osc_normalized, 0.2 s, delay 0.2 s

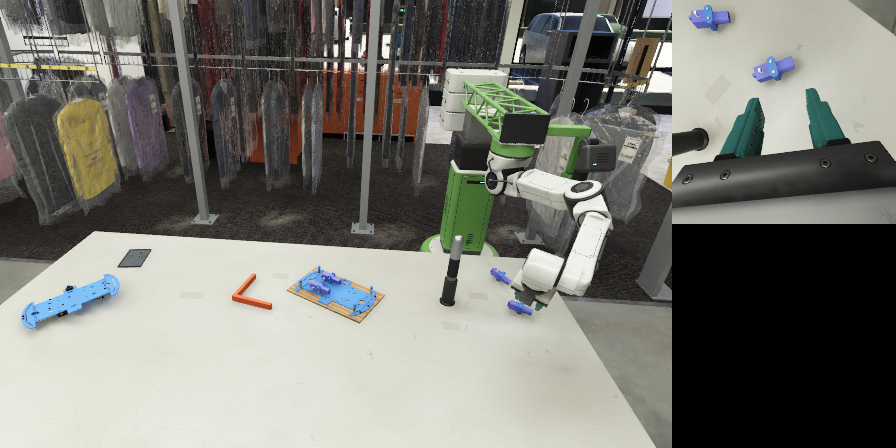R 818 -38 110, -54 24 -81, 59 80 -15, 46. Base. Camera 1769 -512 810, -88 -6 -46, -8 100 2

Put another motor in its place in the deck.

[-0.081, -0.010, -0.099, 0.087, 0.053, 0.041, 0.01, 0.000, 0.000, 0.000]
